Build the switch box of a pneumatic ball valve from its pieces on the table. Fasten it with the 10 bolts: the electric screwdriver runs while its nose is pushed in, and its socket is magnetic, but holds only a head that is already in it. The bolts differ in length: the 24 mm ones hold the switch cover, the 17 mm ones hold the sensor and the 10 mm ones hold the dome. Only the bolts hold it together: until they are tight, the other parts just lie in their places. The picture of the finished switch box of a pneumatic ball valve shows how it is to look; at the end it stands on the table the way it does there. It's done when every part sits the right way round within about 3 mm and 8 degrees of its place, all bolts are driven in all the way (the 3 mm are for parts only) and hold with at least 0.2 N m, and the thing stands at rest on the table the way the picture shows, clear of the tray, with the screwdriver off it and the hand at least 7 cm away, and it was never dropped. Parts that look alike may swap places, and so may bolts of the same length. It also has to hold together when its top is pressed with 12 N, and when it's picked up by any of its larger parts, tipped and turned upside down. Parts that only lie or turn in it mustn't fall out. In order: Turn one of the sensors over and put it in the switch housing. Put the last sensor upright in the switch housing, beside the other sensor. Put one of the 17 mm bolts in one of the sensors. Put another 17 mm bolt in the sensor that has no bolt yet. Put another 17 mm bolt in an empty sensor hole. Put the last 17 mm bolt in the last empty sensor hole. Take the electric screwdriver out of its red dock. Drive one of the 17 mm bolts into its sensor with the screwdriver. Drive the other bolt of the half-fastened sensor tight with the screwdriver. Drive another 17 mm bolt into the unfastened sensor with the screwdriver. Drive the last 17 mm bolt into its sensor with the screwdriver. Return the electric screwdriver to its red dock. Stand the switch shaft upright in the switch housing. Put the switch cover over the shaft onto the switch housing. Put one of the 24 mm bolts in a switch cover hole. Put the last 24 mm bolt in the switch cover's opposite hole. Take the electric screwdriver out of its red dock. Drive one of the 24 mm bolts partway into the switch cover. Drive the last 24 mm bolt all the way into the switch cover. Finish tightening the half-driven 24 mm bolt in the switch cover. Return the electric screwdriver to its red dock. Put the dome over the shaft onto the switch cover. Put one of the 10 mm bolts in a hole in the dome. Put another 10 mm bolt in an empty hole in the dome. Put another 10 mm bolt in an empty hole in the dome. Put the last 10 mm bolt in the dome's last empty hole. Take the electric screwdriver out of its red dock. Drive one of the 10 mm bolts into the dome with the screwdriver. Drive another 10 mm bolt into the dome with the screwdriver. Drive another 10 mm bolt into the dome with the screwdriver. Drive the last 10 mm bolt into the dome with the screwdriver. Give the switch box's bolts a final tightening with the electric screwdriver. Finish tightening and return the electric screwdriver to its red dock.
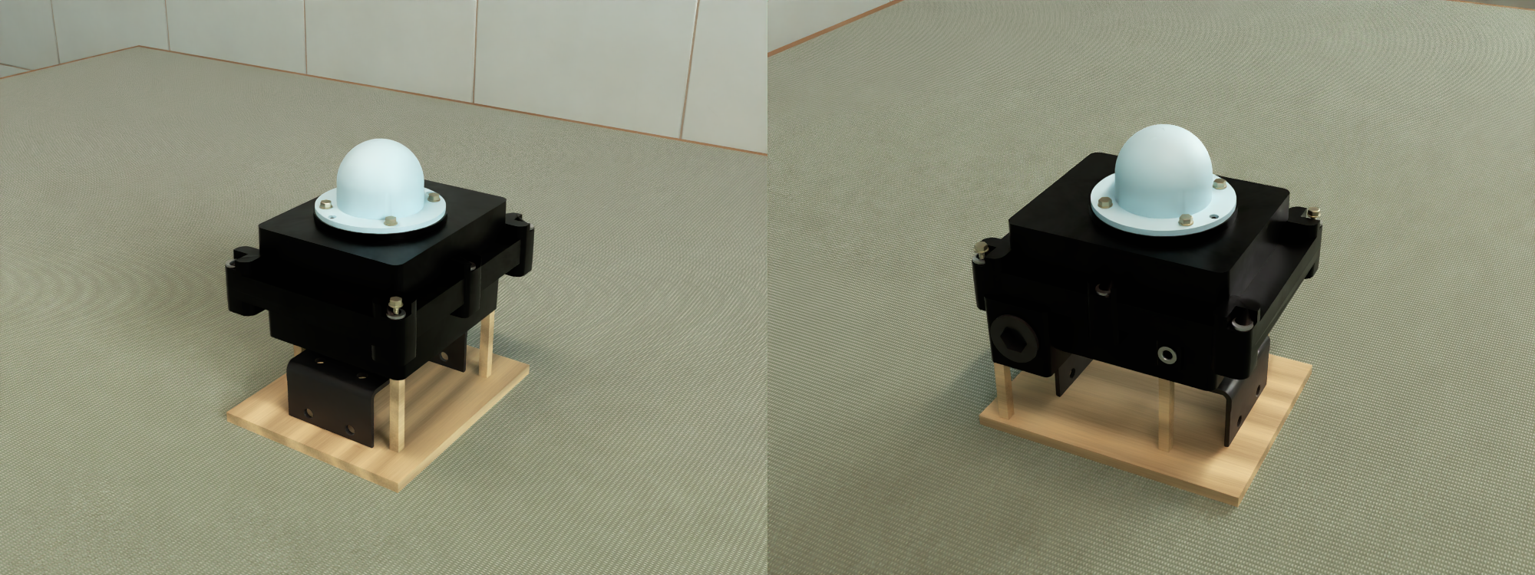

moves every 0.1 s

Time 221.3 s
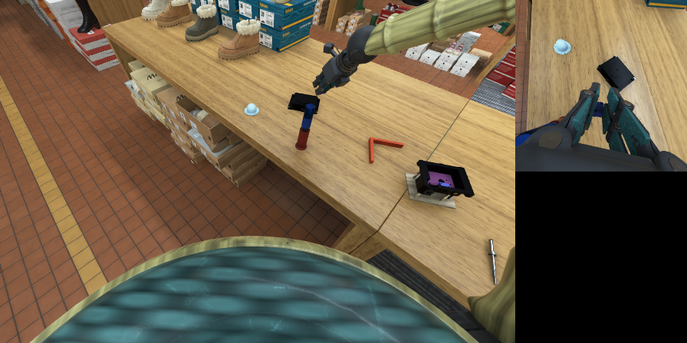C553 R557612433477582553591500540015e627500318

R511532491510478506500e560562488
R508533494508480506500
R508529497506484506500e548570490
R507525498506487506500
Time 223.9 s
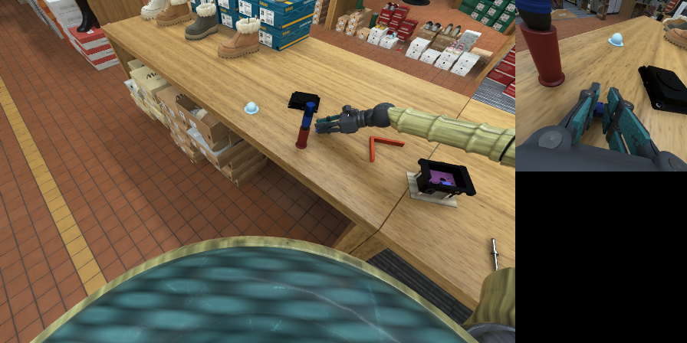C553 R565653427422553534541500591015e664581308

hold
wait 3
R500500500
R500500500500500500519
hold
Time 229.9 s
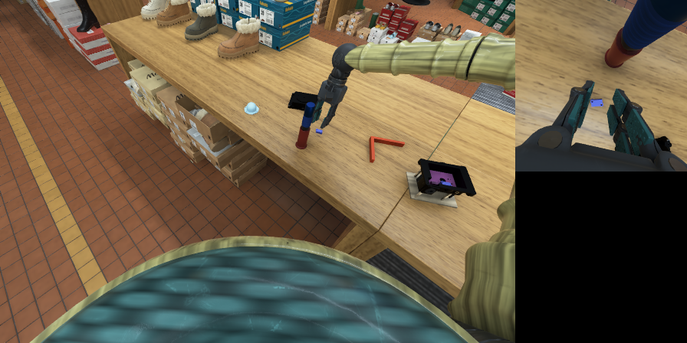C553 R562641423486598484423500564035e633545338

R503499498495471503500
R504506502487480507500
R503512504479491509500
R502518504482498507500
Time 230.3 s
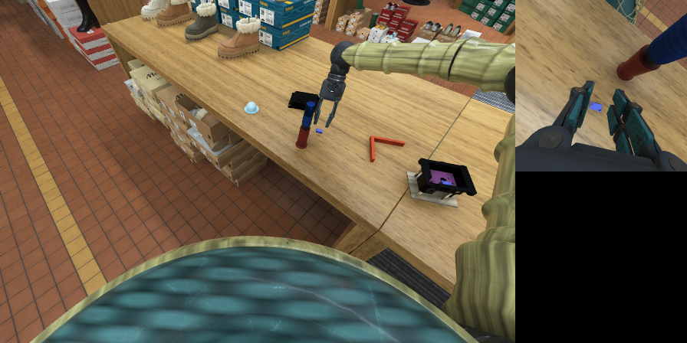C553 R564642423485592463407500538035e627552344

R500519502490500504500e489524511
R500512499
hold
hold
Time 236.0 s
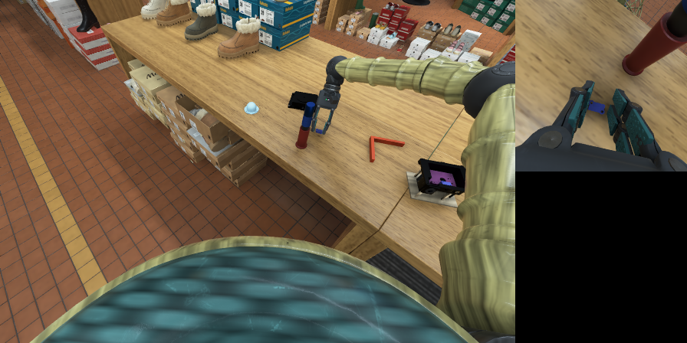C553 R564655426482587455407500537035e621562350

hold
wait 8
R500499500500500500481
hold
hold
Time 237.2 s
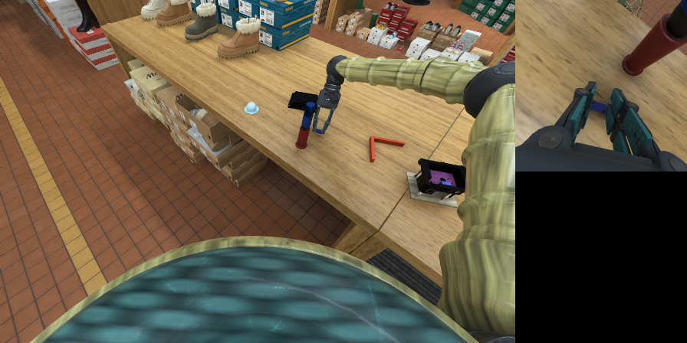C553 R564654426482587455407500537027e621562350

hold
R499497499
R499492499
R500490500
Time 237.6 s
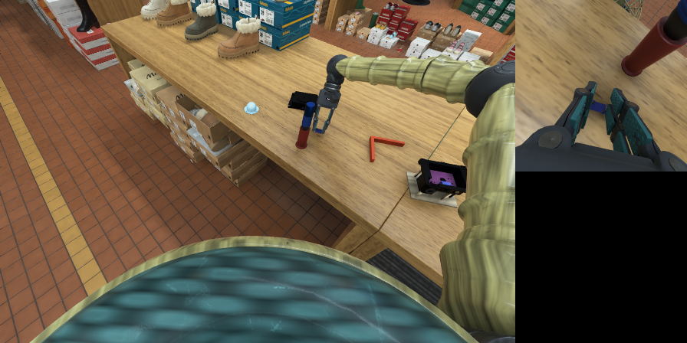C553 R564653426482587455407500537027e622561349

R500494500
hold
hold
hold
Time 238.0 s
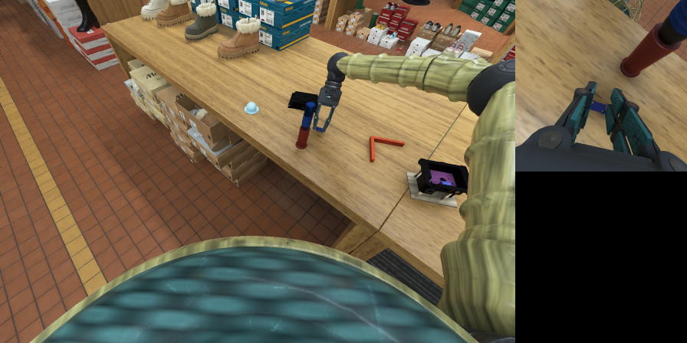C553 R564652426482587455407500537027e622561349

hold
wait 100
R500496500
R500487499
R499475499e504489497
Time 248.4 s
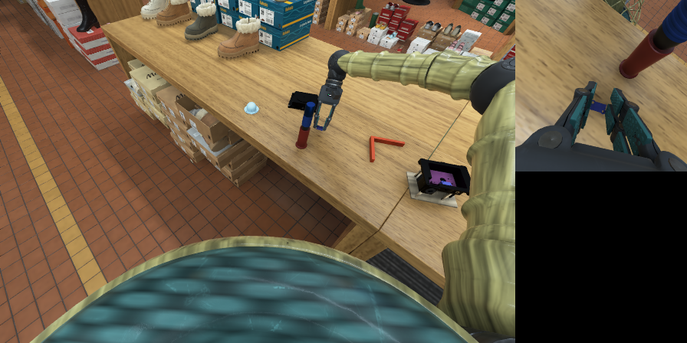C553 R564648426482587455407500537027e622559349

R499462500
R499457501
R499460501e501483496
R499468500
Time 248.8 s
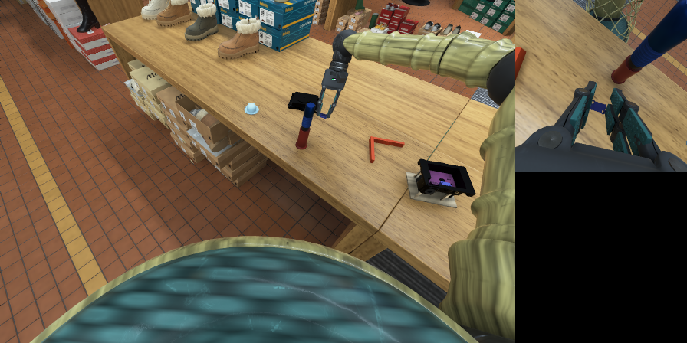C553 R564631426482588455407500537027e624551347

R500479500
R500488500
R499495500
hold
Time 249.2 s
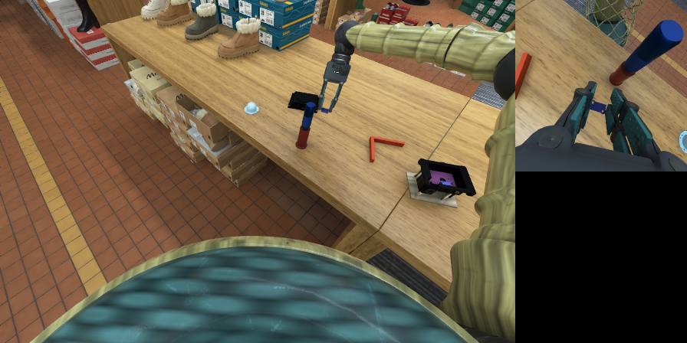C553 R564627426482587455407500537027e624549346

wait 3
B500500499
R503500498 B502500494
R510500496500501500500 B505500485
R519500494500503500500 B508500476
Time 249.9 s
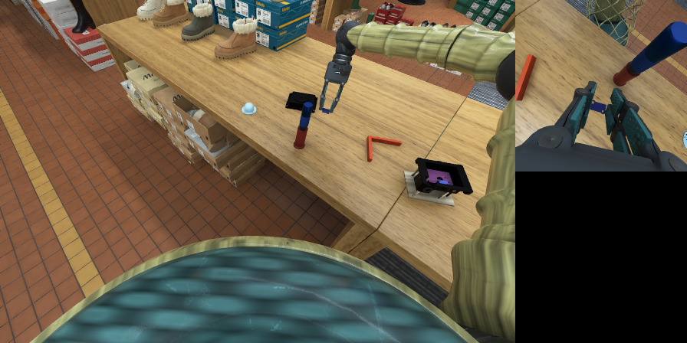C553 R566627425482587455407500537027e625548345

R525500492500504500500 B510500468
R526499490500504500500e522502484 B513500460
R526499489500504500500 B516499452
R525501490500504500500 B518499444
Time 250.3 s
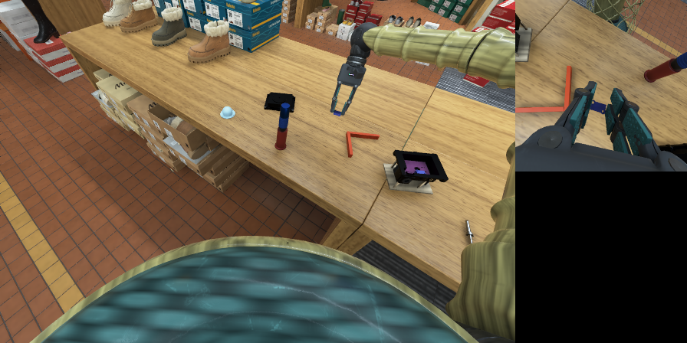C553 R577627422480588456409500542027e634548339

R524500490500504500500 B520499438
R520499490500503500500 B521499433
R518499491500502500500 B523498428
R516499492500502500500 B525498423
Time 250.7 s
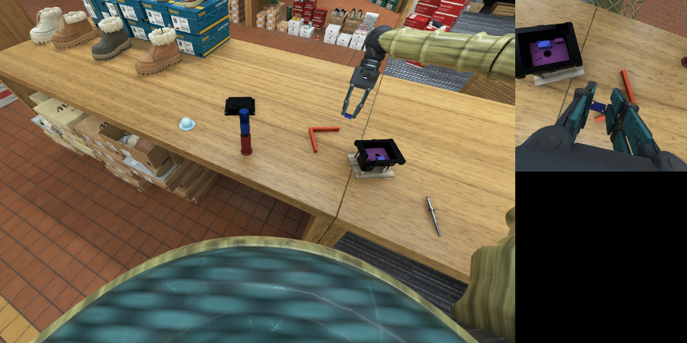C553 R586627418478588457412500547027e641548333

R514499493500502500500 B526498421
R510500495499502500500 B526498419
R507499496 B526498418
R504499497 B527498418
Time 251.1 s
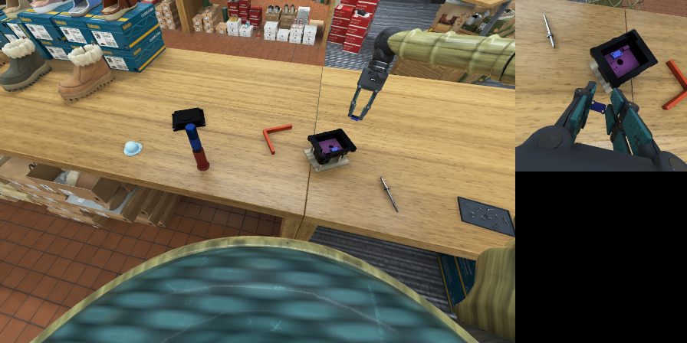C553 R591627415476587457413500549027e644548330

R502499498 B527498419
B526498420
R497500500 B525498423
R494499502e498503502 B524498426
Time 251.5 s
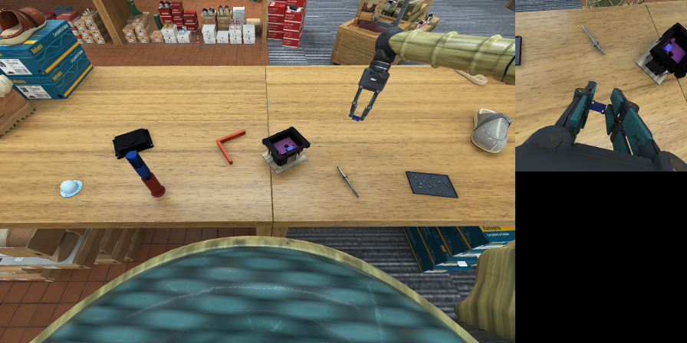C553 R591627415476587457413500549027e644548329

R490499504501499500500 B522498432
R487500506500498500500 B520498437
R484499507500497499500 B518498443
R482499508500497499500 B517499449
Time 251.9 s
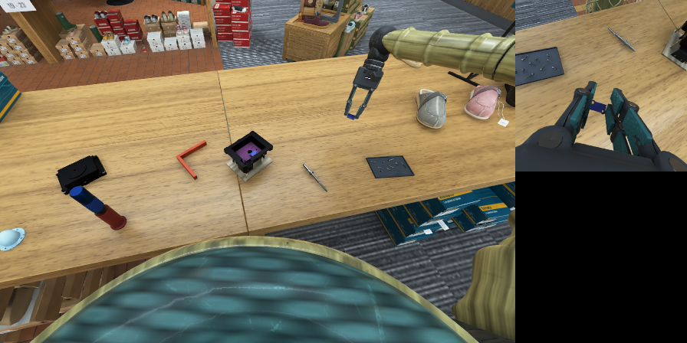C553 R586627417477587457412500547027e640548333

R480499508501497500500 B514499458
R477500509500497500500 B511499465
R476499509500497500500 B509499473
R475499510500496500500e483503515 B506499482
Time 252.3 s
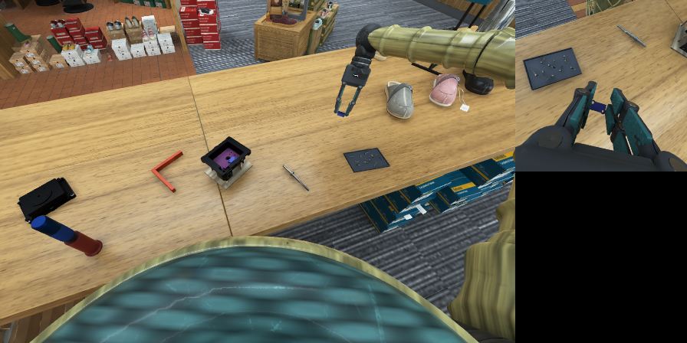C553 R577627421479587456410500543027e633548339

R473500510500496499500 B503499491
R472500509501496499500
R476499507501497500500
R485498505500498500500
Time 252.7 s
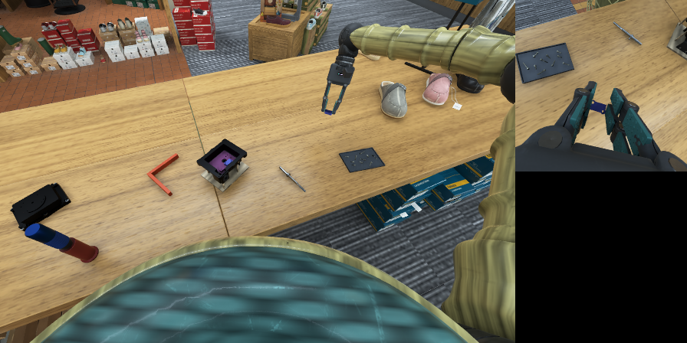C553 R566628425482588455407501538027e626549345

R493499502
R497500501
R498500500
R498499500
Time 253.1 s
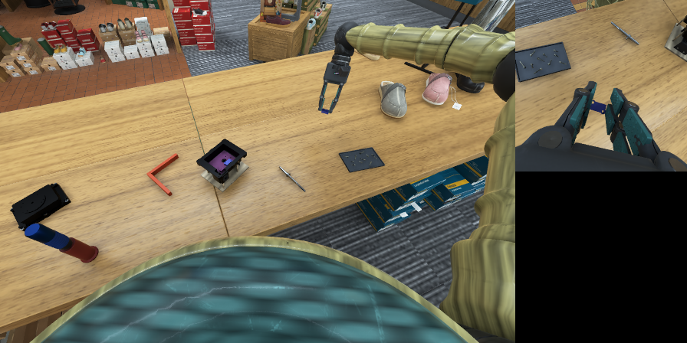C553 R564628426482587455407501537027e624549346

hold
hold
hold
B500500500
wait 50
R495498497
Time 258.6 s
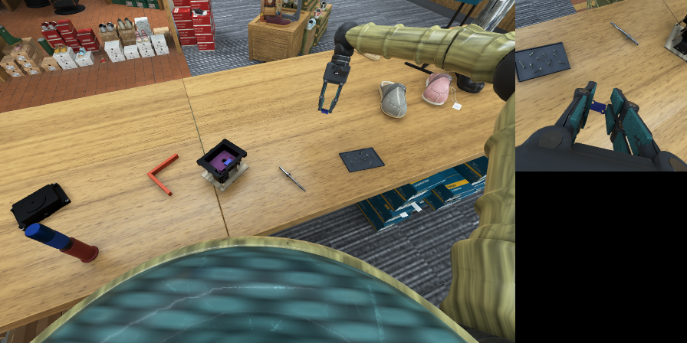C553 R564628426482587455407501537027e624549346

R485495493500501500500
R473493487500502500500
R462491482500503500500
R456491478500504500500e498492500
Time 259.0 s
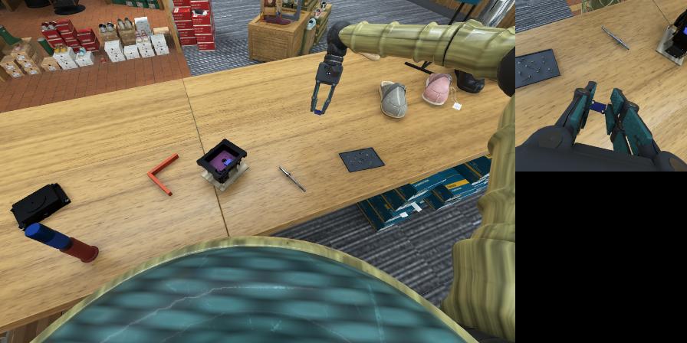C553 R554625421482588455408501539027e623546346

R454493478500504500500
R455496477500504501500
R454498475499504501500
R454498474499505501500e493496503
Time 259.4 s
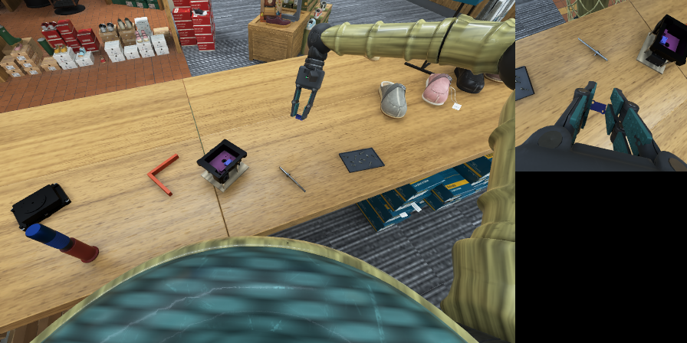C553 R534624411479588456410501545027e621542346

R453498475500505500500
R453498477500504500500
R452498478500504501500e484496508
R452499477500504501500
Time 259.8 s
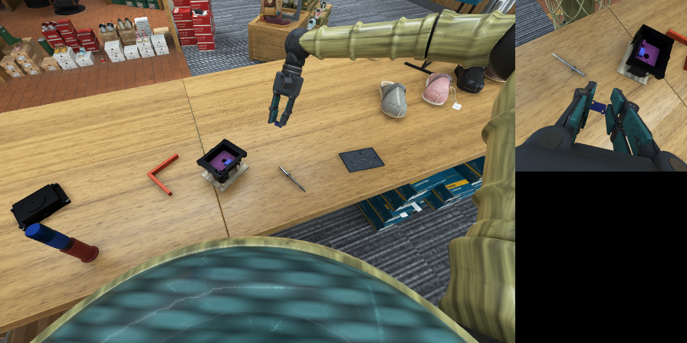C553 R514623401477588458414501550027e615539349

R452499476499504501500
R452498476499504501500e480495509
R452497477500504500500
R453499477500504500500e477495509
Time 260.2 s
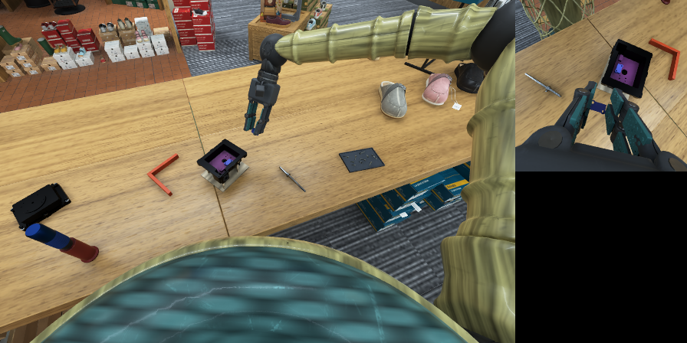C553 R493622390474587459416501555027e606536353

R452503476500505501500
R454510477500504501500
R460517480500503501500
R471521486500503501500e482510509
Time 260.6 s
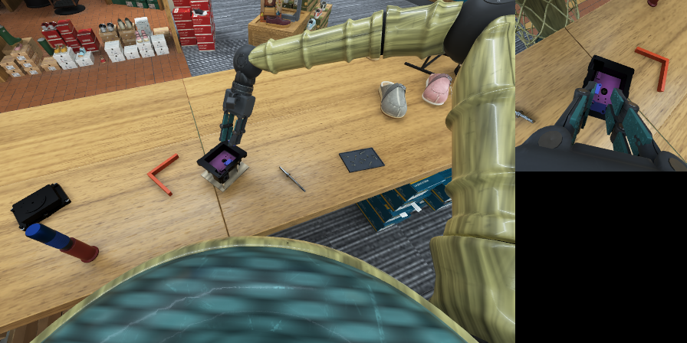C553 R474626381472587460419501559027e594536357

R486520494
R496515498
hold
hold
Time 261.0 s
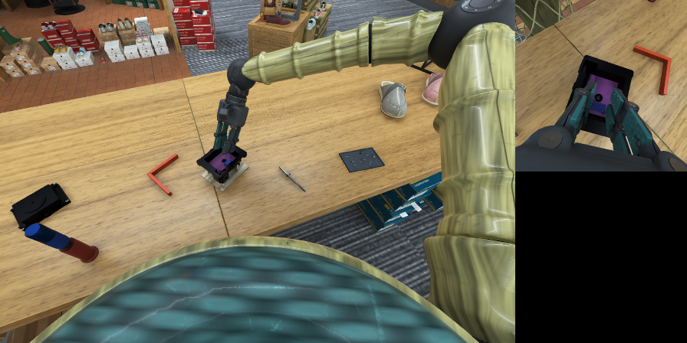C553 R470632379470587461421500561027e591539359

R500500500
hold
hold
hold
hold
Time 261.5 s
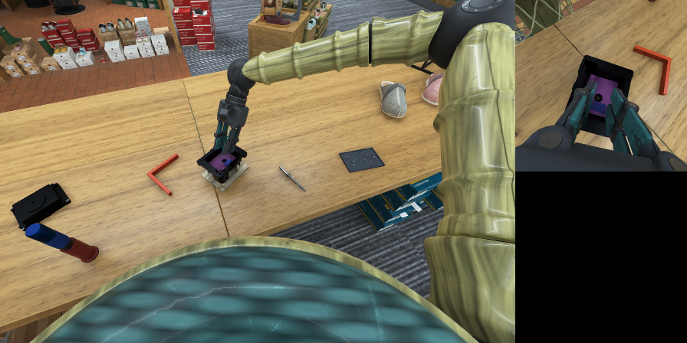C553 R470632379471587461421500561027e591539359

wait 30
R500501500
R500507500
R500514501
R500516501
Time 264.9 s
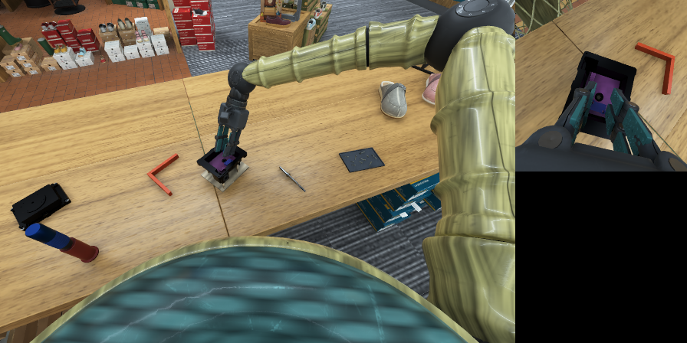C553 R470636379471587461420501561027e591541359

R500513500
R500506500
R500502500
R500501500
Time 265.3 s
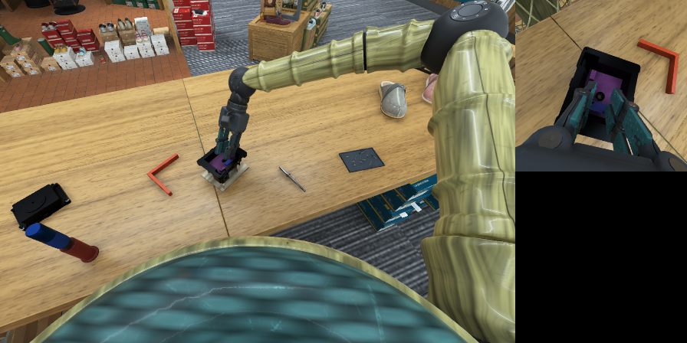C553 R470639379471587461420500561027e590542360

hold
hold
hold
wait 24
R500504500
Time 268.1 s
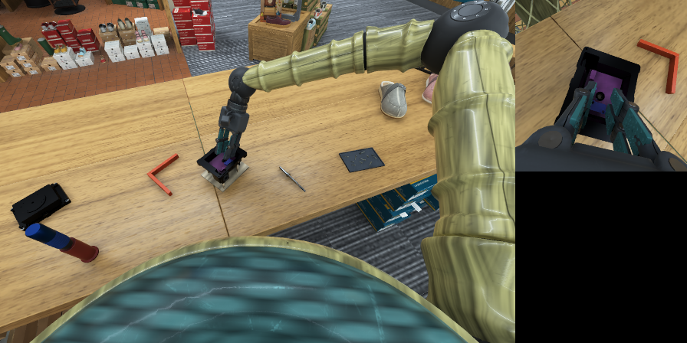C553 R470639379470587461420500561027e590542360

R500506501501500499500
R500508501
R500508501
R500508500
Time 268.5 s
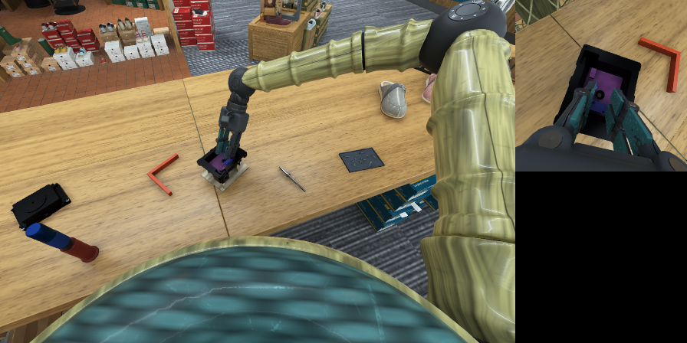C553 R471640380471588461421501561027e590542360

hold
hold
hold
R499501499500500500514
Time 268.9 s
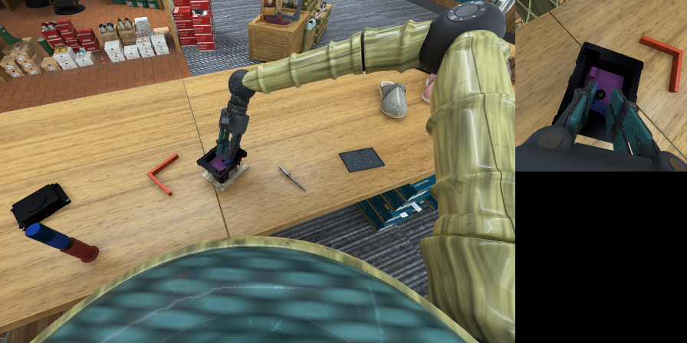C553 R471641380471588462420501561027e590542360

R499501499499500500505
hold
R500492500e503500499
R500483500
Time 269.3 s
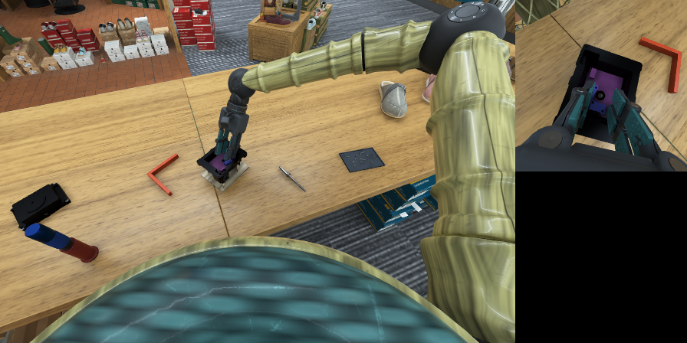C553 R471639379471587461421501561032e590543360

R500480500
R499483500
R499490500
hold
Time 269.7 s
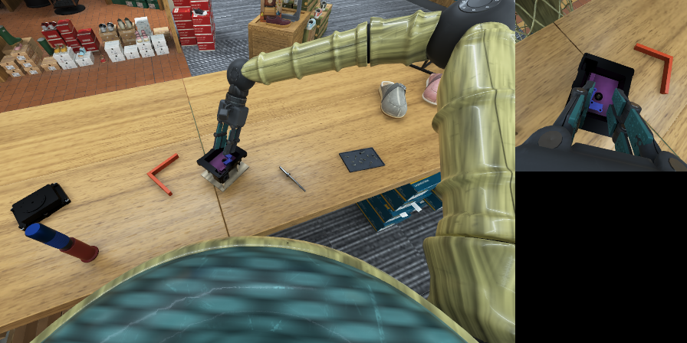C553 R470633379471588461420501561032e591539359

hold
hold
R500500500
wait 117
Re504509501
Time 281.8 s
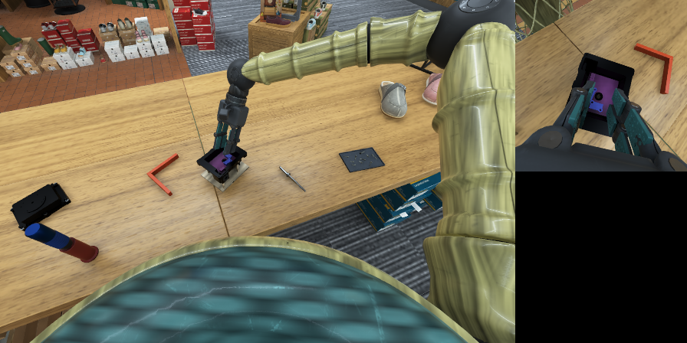C553 R470633380471587461420501561032e591539359

Re509521502
Re511528503
Re511530503
Re510531502
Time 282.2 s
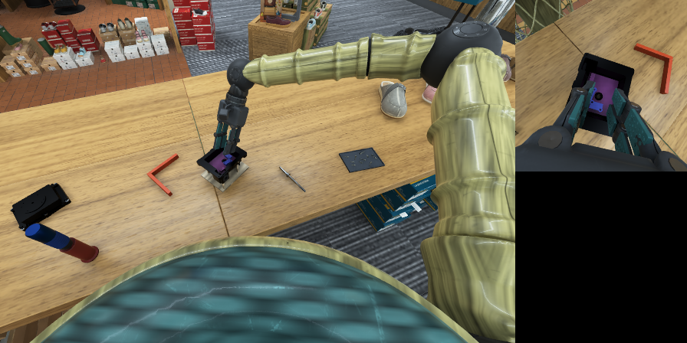C553 R470633380471587461420501561032e595550360

Re509532502
Re508532501
Re506532501
Re504527500
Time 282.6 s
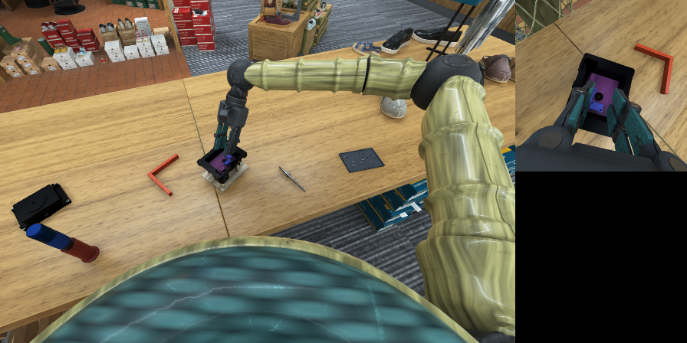C553 R470634379471587461420501561032e598565361

hold
hold
hold
hold
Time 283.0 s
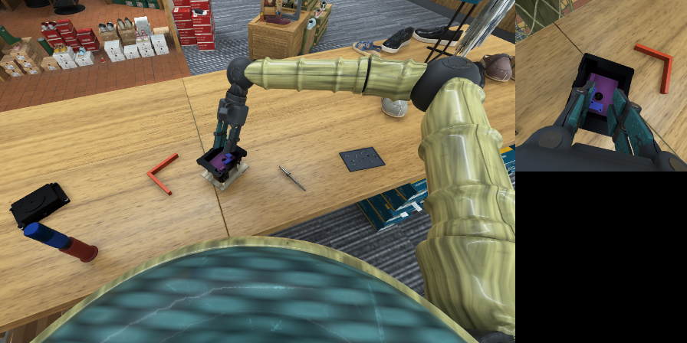C553 R470632380471587461420501561032e599565361

hold
hold
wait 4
R499499500501502500468
R498499499501508500500
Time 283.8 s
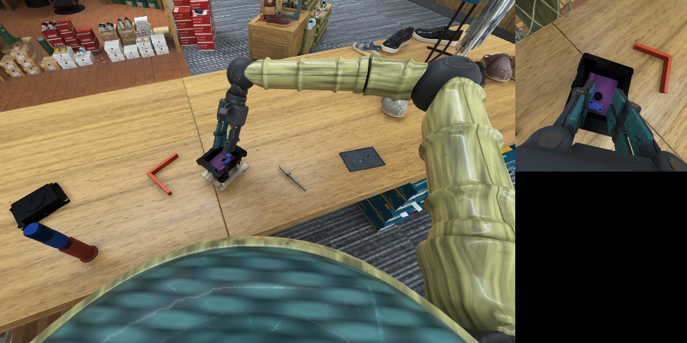C553 R470632380470588462422501563023e599565360

R497498497501515500500e510495496
R495498495501522499500
R493498495501528499500e513485494
R493497495501531499500
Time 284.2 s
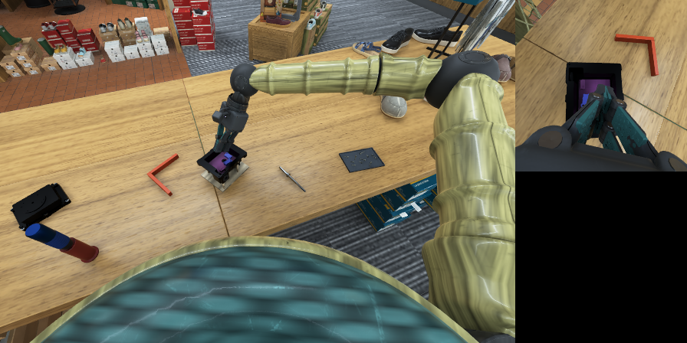C553 R468633378461589476449501586000e604562358

R494497496501531499500e508475494
R494497496501531499500
R494497497500531499500e498469495
R494497496500531498500e493467496
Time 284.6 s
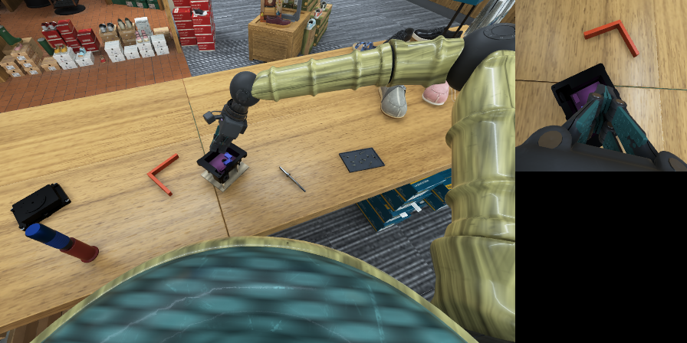C553 R465631376456589494487500599000e605549356

R495498496500531498500
R496498497500530498500e485467498
R497501497500526498500
R498507498500518499500
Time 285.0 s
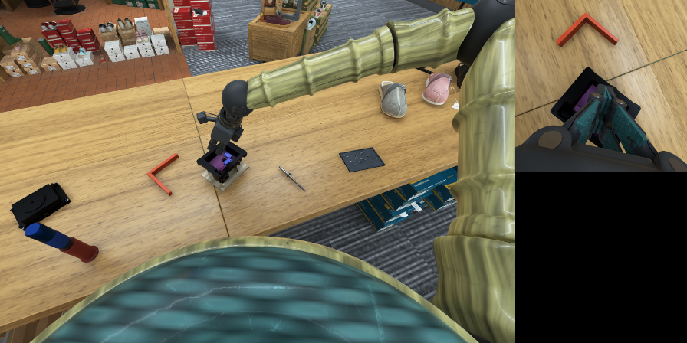C553 R464631375460591514533500595000e599536355

R499511499500509500500e493500503
R500508500500503500500
hold
R500500499
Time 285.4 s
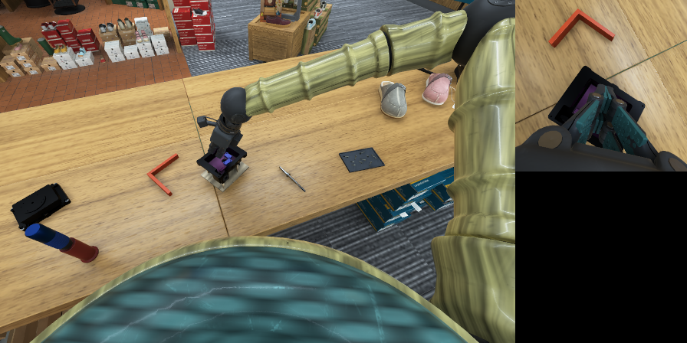C553 R463634375461591516537500593000e597536356

hold
hold
hold
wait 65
R500501500
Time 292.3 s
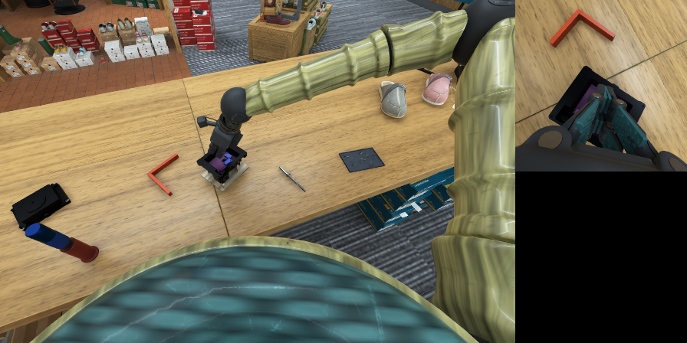C553 R464634375461591516537500593000e597536356

R500505499501498503500
R501510498502497506500
R502512498502497506500
R501510499502497504500
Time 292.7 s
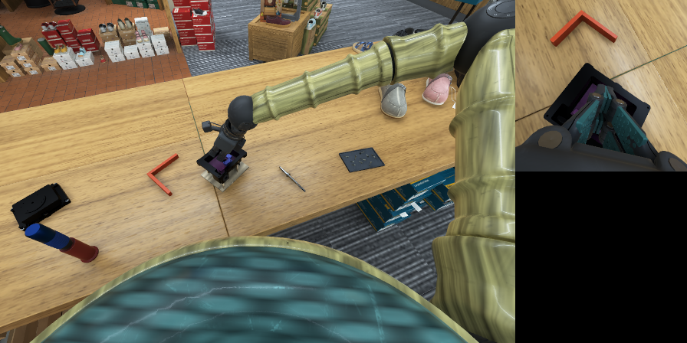C553 R464638374454587516534500594000e600540356

R499508499501498502500e505512501
R499505500
R500503500
hold
